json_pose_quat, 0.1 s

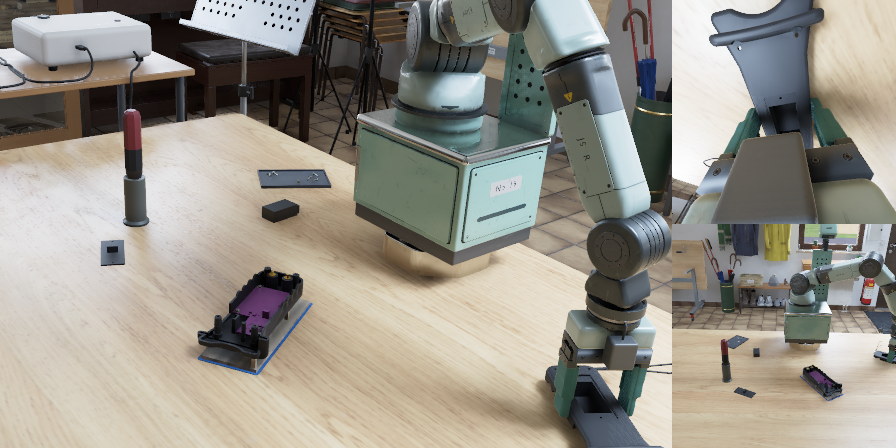R 185 462 790, 1 1 -100, 83 -56 0, 73. Camera 1019 914 1405, -59 -70 -40, -78 63 6
{"arm": {"position": [0.185, 0.462, 0.790], "rotation": [0.002, -0.882, -0.471, -0.004], "gripper": 0.073}}

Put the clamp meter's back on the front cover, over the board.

{"arm": {"position": [0.186, 0.461, 0.795], "gripper": 0.063}}
